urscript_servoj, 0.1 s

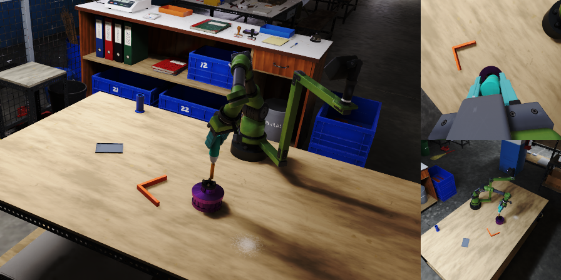R joints -29 32 37 72 -79 125 95, 314 295 249, 10 -40 -91, -97 -26 1, 38. Camera 853 1462 948, -36 -80 -47, -93 36 10
servoj([-0.5144, 0.5621, 0.6469, 1.2574, -1.3708, 2.1856, 1.6649])
rq_move(152)

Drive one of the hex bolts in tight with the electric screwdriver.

servoj([-0.4992, 0.5668, 0.6595, 1.2842, -1.3542, 2.1413, 1.7082])
rq_move(254)
